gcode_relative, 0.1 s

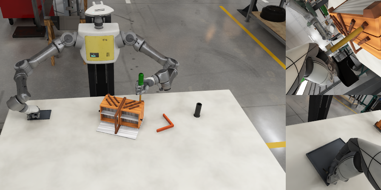R 542 -484 6, -15 -16 -98, -44 89 -8, 0, tips 19 44 122, 20 57 123, 7 47 75, -11 44 67. L 693 223 274, 89 -44 -10, 45 89 10, 0, tips 23 -65 115, 22 -42 71, 6 -40 72, -10 -39 64. Base. Camera 2077 -5 1333, -78 15 -60, 15 99 5

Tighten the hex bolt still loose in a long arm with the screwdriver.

T1 G91 G1 X0.0 Y0.0 Z0.0 A0.0 B0.0 C0.0 S0.2
T2 G91 G1 X0.2 Y-1.2 Z-0.7
